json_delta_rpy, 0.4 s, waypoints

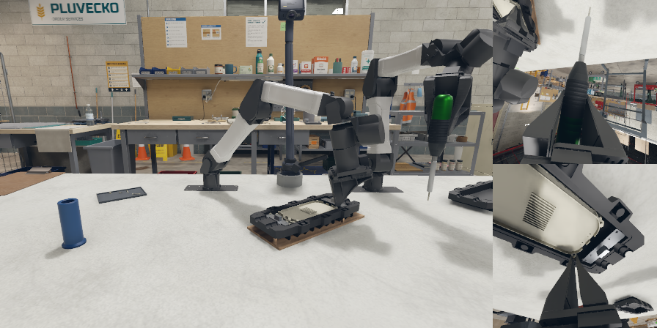R 334 82 53, 2 25 -97, -99 13 2, 6. L 405 274 253, 60 -56 -57, 68 73 0, 35. Camera 1019 -143 312, -97 -3 -22, -3 100 0

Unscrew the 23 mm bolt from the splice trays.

{"right": {"position": {"x": -0.2, "y": -0.3, "z": 0.0}, "rotation": {"roll": 0.4, "pitch": 0.0, "yaw": 36.9}, "grip": 0.00}, "left": {"position": {"x": 0.0, "y": -0.1, "z": -0.2}, "grip": 0.33}}
